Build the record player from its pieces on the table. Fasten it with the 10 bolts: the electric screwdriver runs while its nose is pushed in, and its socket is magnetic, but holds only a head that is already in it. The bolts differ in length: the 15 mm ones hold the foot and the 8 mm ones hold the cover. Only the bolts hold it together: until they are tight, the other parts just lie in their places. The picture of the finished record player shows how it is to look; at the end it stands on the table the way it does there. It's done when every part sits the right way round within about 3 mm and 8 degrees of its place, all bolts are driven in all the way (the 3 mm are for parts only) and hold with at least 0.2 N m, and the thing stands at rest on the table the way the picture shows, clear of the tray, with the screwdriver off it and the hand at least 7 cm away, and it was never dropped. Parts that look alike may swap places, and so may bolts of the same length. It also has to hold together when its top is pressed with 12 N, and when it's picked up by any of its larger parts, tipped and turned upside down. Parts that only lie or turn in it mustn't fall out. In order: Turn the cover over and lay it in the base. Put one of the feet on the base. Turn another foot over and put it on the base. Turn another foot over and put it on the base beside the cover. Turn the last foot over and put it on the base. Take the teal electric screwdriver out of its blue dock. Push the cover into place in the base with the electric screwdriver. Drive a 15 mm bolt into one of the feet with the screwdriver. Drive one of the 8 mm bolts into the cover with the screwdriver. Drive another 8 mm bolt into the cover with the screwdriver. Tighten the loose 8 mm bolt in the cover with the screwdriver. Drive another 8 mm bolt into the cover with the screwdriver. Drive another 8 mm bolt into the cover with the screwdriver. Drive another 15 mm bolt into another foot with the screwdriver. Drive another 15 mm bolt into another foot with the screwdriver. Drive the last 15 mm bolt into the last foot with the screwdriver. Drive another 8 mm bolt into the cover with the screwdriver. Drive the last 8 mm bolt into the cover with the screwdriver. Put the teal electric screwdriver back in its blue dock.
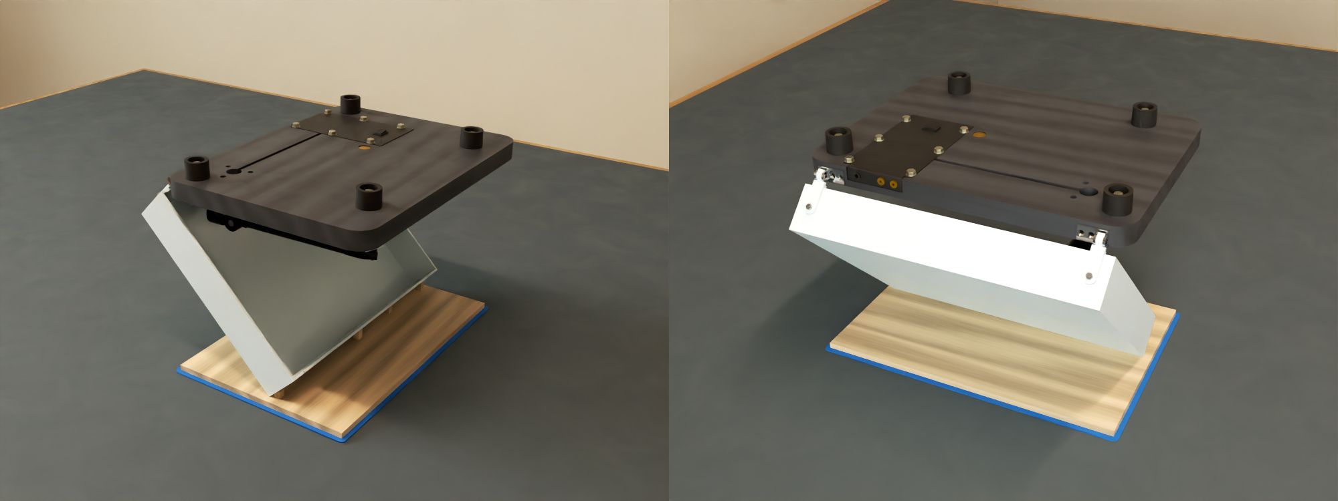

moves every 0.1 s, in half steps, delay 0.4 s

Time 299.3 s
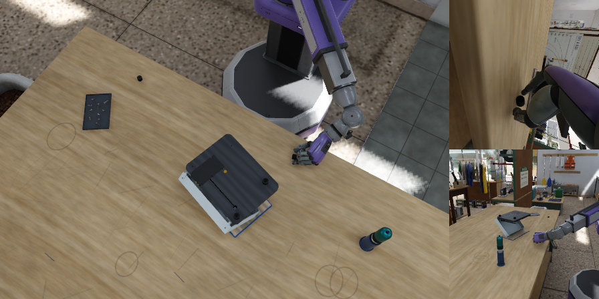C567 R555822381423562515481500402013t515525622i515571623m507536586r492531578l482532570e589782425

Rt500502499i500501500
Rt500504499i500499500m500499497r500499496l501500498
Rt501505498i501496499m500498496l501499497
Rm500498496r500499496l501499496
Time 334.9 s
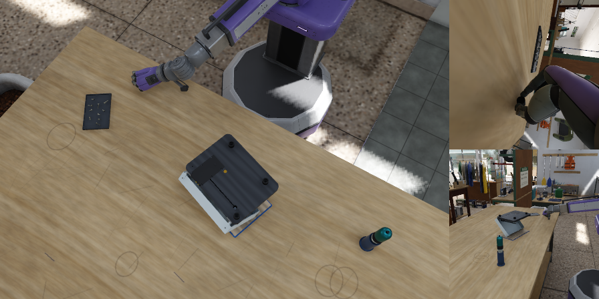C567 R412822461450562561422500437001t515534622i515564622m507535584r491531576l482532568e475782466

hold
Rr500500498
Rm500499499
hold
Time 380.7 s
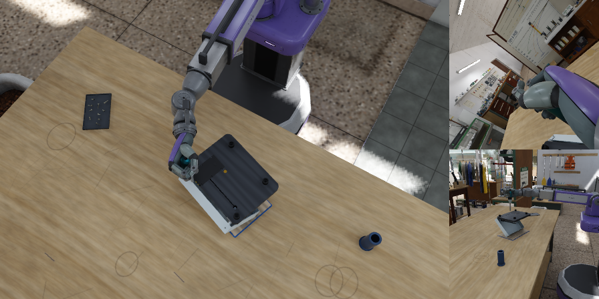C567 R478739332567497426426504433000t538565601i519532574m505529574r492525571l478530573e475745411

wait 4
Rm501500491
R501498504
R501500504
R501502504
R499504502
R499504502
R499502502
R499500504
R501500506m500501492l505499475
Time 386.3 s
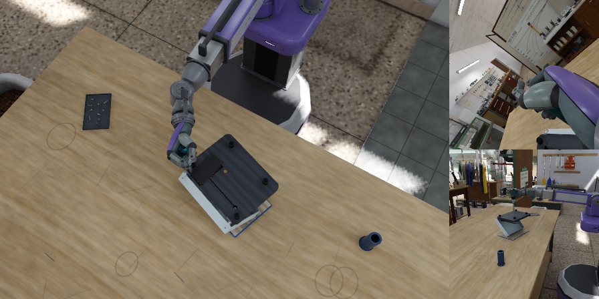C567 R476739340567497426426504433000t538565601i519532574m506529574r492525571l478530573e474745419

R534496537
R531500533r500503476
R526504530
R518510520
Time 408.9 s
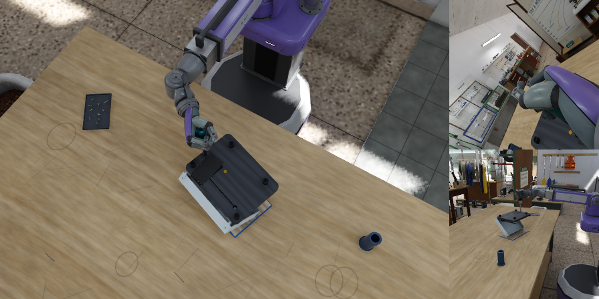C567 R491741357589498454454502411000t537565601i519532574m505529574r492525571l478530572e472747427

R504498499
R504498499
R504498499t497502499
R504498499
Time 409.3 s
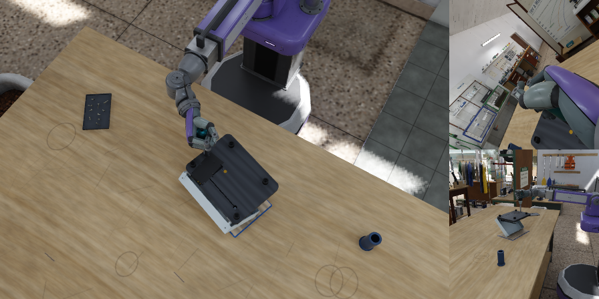C567 R492741357589498454454502411000t537565601i519532574m506529574r492525571l478530572e472746427

R504498499
R504496499
R504496499r500502479
R504496499
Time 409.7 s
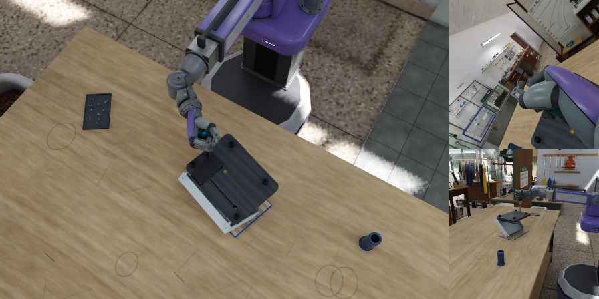C567 R493741356589498454454502411000t538565601i519532574m506529574r492525571l478530572e473746426

R504498501r500503478
hold
hold
R500496502r500502479
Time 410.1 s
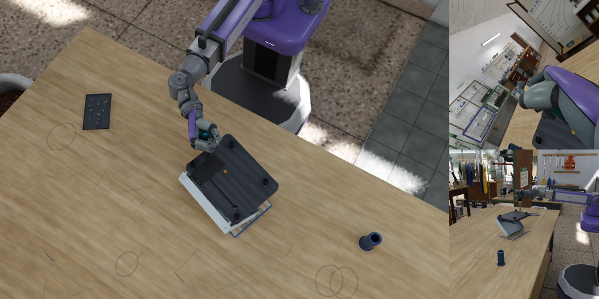C567 R493741356589498454454502411000t538565601i519532574m506529574r492525571l478530572e474746426

hold
hold
R499496502
R499494502500500500500
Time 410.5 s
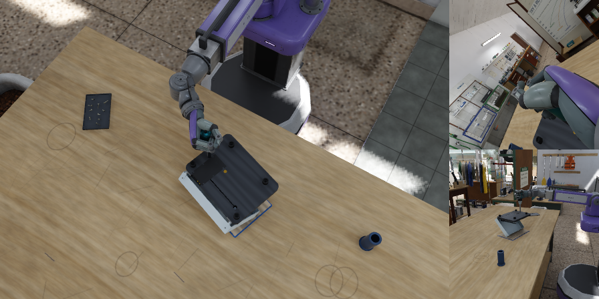C567 R494741356589498454454502411000t538565601i519532574m506529574r492525571l478530572e474746426

Rr501502479
R499490504
R498486507
hold
hold
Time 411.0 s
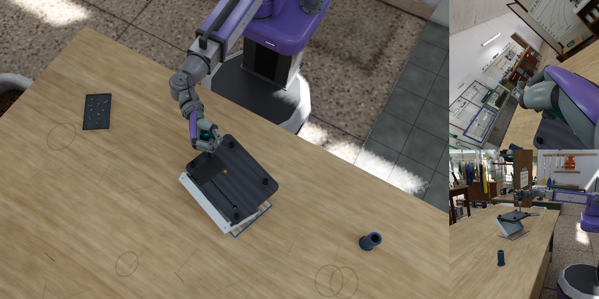C567 R494741355589498454454502411000t538565601i519532574m506529574r492525571l478530572e474746426

hold
Rt496501500
hold
hold
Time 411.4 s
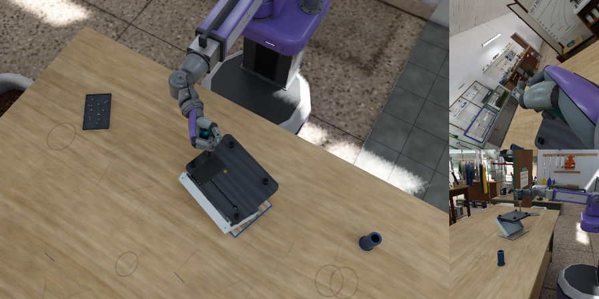C567 R494739356589497454454502411000t538565601i519532574m506529574r492525571l478530572e474745426

Rr500502479
Rl505499475
hold
hold
hold
Rt497502499
hold
Rl504499475
hold
hold
hold
hold
hold
hold
hold
Rt497501500m500501495
hold
hold
Rr501502479
Rm500500495
hold
hold
hold
hold
hold
hold
Rr500502479
Rt497502500
hold
hold
hold
hold
hold
hold
Rm501499495
hold
hold
hold
Rm500500495
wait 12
Rt497502499r501502480
hold
Rm500501495
hold
hold
hold
hold
hold
hold
Rm500500495r500502480
hold
hold
hold
hold
hold
hold
hold
hold
hold
hold
hold
R502496501
R509496502
R516498500
R520498499m500499495
R520498499
R518498499
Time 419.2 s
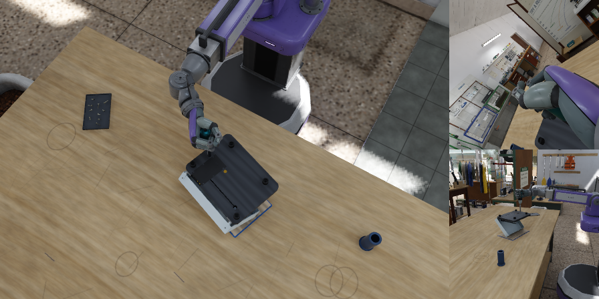C567 R494739356589497454454502411000t538565601i519532574m505529574r492525571l478530572e474745426

R520500499
R520500497
R520498499
R520498499m500500495
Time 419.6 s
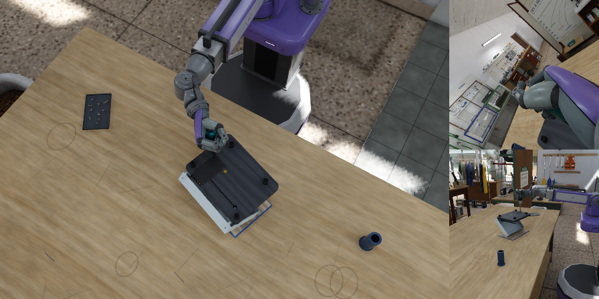C567 R498739355589497454454502411000t538565601i519532574m505529574r492525571l478530572e477745426

R518500499t496501500
R510502499
R502502501
R499502502
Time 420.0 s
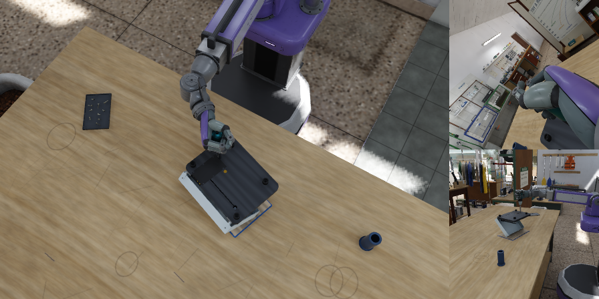C567 R502740354589497454454502411000t538565601i519532574m505529574r492525571l478530572e481746425

hold
R496498501
R494498500
R494498500
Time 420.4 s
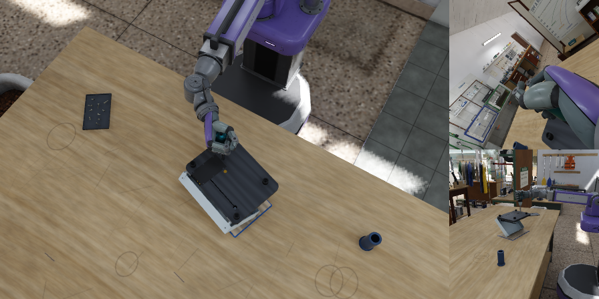C567 R504741354589497454454502411000t537565602i519532574m505529574r492525571l478530572e483746425

R494498500
R494498500t497502499
R494498500
hold
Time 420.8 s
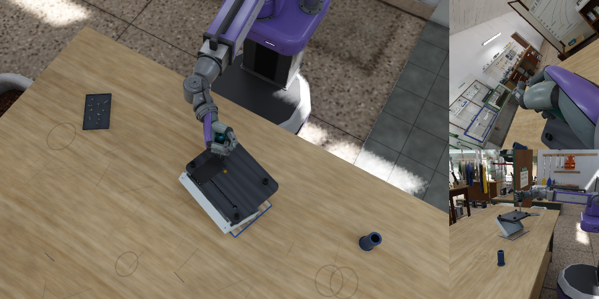C567 R504741353589497454454502411000t537565602i519532574m505529574r492525571l478530572e482747424

Rm501501496
hold
R499496502
hold
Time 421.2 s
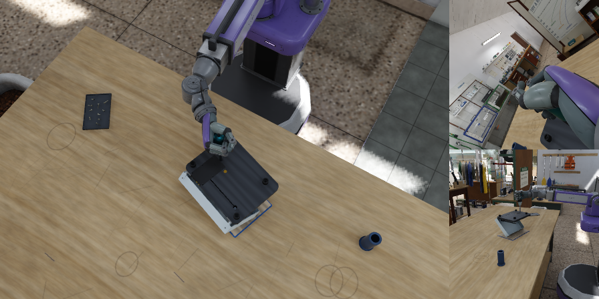C567 R503741353589498454454503411000t537565601i519532574m505529574r492525571l478530572e482747424

R499494502
Rm500500495
R501492504
R501490506t497502500
R501488506
Rr501502480
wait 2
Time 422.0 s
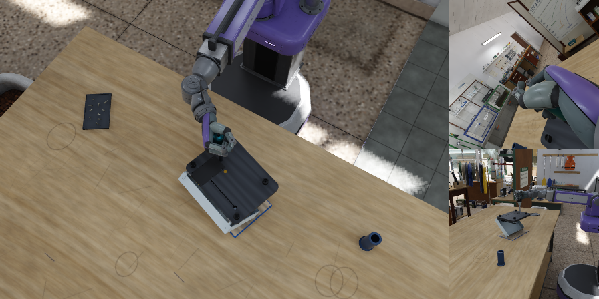C567 R503740353589497454454502411000t537565601i519532574m506529574r492525571l478530572e481746424

hold
Rm500500495
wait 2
Rr500502480
hold
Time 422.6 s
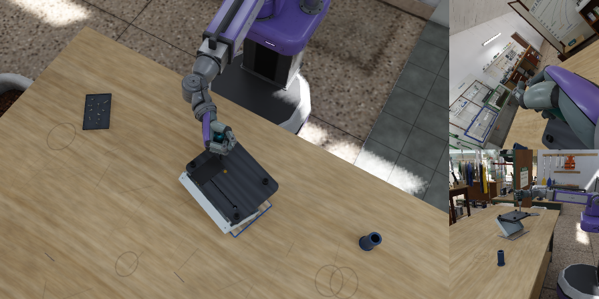C567 R503739353589497454454502411000t538565602i519532574m506529574r492525571l478530572e482745424

hold
hold
hold
hold
hold
hold
Rt497503499
hold
hold
hold
Rt497502499
hold
hold
hold
hold
hold
Rm499499495
hold
hold
Rt497501499
Rm500500496
hold
hold
Rm501500496
hold
hold
Rt497502500
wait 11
Rm500501496
hold
hold
hold
hold
hold
hold
hold
Rm500500495
hold
Rt496502500
hold
hold
hold
hold
hold
hold
Rt497502499m500499495
hold
hold
hold
hold
hold
hold
hold
Rt497502499
Rm500500496
hold
hold
hold
hold
hold
Rr501502481
hold
hold
hold
hold
hold
hold
hold
Rm500501496r500502481
hold
hold
hold
hold
hold
Rm500500495
hold
hold
hold
hold
hold
hold
hold
Rm501499495
Rt497501500
hold
hold
hold
hold
Rm500500496
hold
hold
hold
R499494502
R499490502
R495486503
R484482508500504502500t497502500
R468482512499508504500
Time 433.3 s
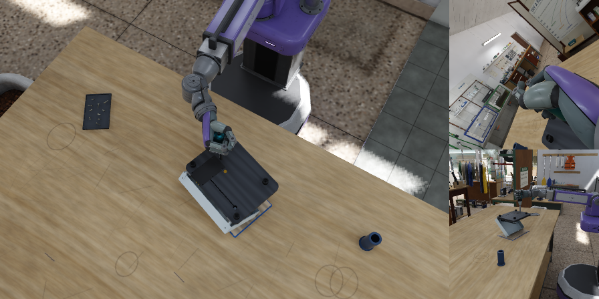C567 R503739353589497454454502411000t538565601i519532574m506529574r492525571l478530572e482745424

R449484519497512505500m499500495
R430492524498514507500
R413502531496518507500
R401510534496522507500t496503499
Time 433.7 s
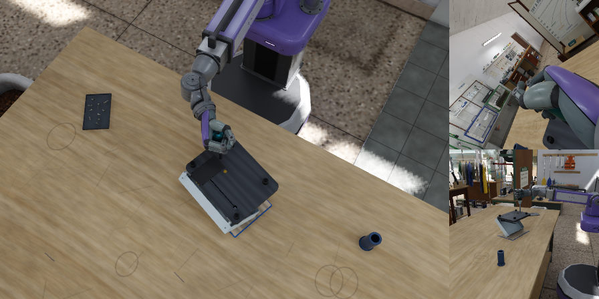C567 R502737353588497453453502412000t538565602i519532574m506529574r492525571l478530572e481744425

R400516536495524505500
R400518536495524505500m500500496
R400522536495524505500
R398524538495524503500m501500496
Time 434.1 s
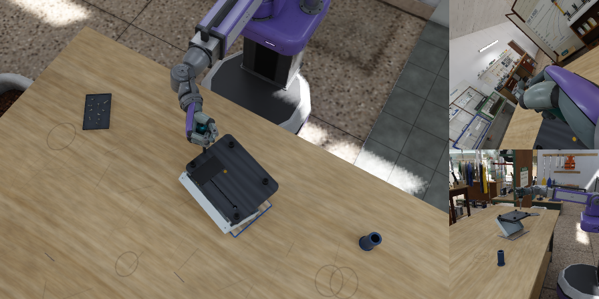C567 R489736357584500445445499416000t538565602i519532574m505529574r492525571l478530572e474743430

R401526540494524501500
R402530544494524500500t497502498
R402532546494526500500
R404534545495526497500
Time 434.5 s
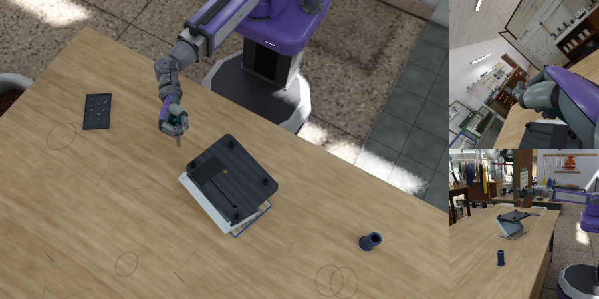C567 R468740364573500432432493427000t537565602i519532574m505529574r492525571l478529572e465747439

R406532545495526497500
R407532547495528497500t497502500
R408532551497530497500
R406532553497530495500
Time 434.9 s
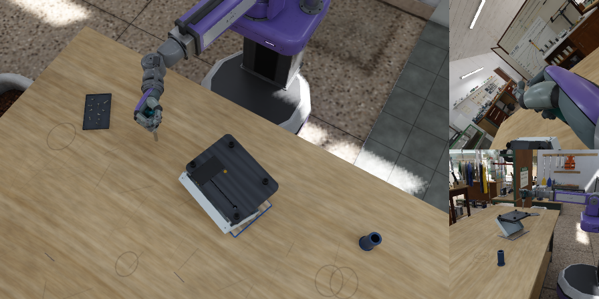C567 R447746372561497421421490439000t537566601i519532574m506529574r492525571l478529572e456754447

R409532554499530494500
R412532558499532496500
R415534561501534496500
R415532563501534496500
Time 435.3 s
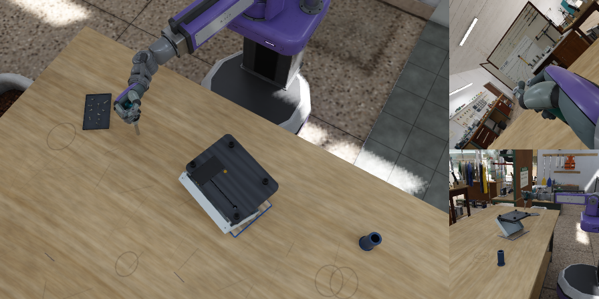C567 R428753381545492411411490456000t537565601i519532574m506529574r492525571l478529572e449761454

R419532564503532495500
R420532566505534495500m500501496
R420532568505534495500
R424530567507534494500
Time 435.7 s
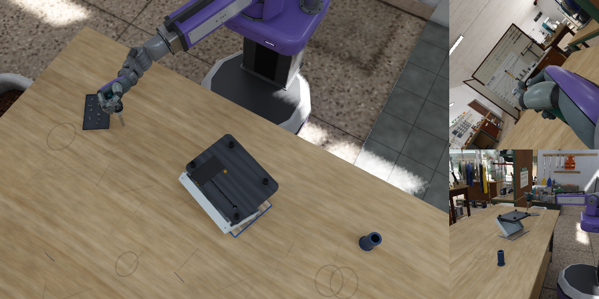C567 R409760392525490404403493476000t537565601i519532574m506529574r492525571l478529572e443767462

R429530568507532494500
R436528566507530494500
R448530555507526494500
R461528541507520496500
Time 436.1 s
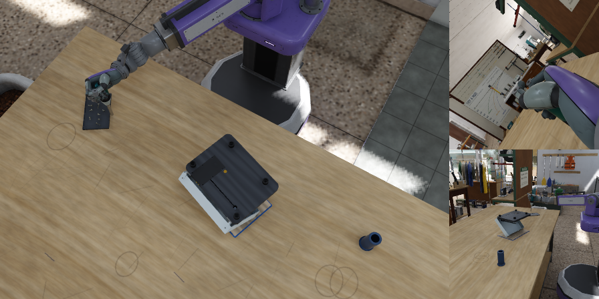C567 R392766405503491400400496497000t537565601i519532574m506529574r492525571l478529572e439771469

R476526527505514497500t497501500m500500495
R486520516
R496514507
R499508502502502500500
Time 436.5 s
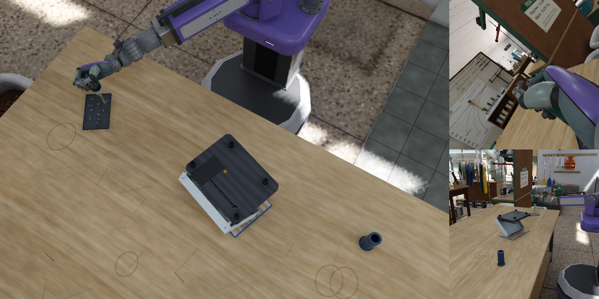C567 R378773418483495402401499517000t537566601i519532574m506529574r492525571l478529572e436774474

hold
Rm500499496
hold
hold
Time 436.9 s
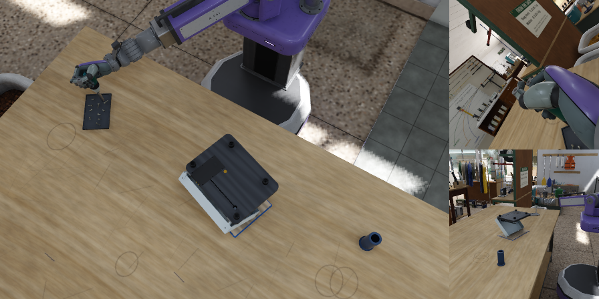C567 R374777422477497403403500523000t537565601i519532574m506529574r492525571l478529572e435777475

hold
R500498500501500498500
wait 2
R502498501
hold
